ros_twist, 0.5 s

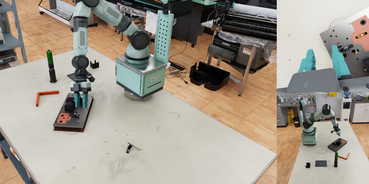R 457 46 135, 27 36 -89, 47 -86 -20, 35. Camera 1001 1020 933, -59 -60 -54, -74 68 5

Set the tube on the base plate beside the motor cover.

twist: {linear: {x: -0.013, y: 0.208, z: 0.023}, angular: {x: -0.08, y: 0.53, z: -0.84}}
gripper: {position: 0.041}
